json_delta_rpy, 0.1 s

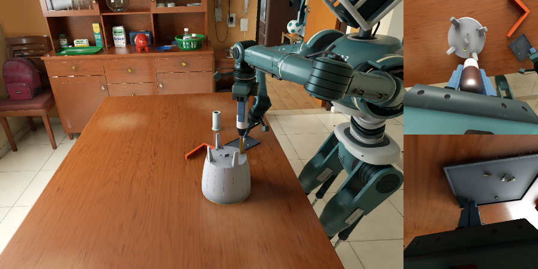R 368 -246 18, 28 -30 -91, 73 69 0, 1. L 440 114 295, 0 0 -100, -38 -93 1, 36. Base. Camera 595 1004 716, -2 -88 -48, -100 3 -3

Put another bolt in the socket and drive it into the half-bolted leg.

{"right": {"grip": 0.00}, "left": {"grip": 0.00}}
